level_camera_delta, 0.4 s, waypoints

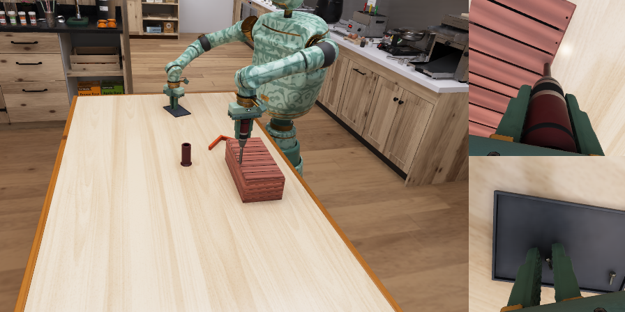R -276 798 1844, 0 100 0, 85 0 -53, 13. L 74 586 1149, 0 100 0, -93 0 -38, 33. Base. Camera 1575, 4 51 86, 100 -7 0

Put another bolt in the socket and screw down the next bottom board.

R492500489500500500500 L500504501500501500467 B500500500
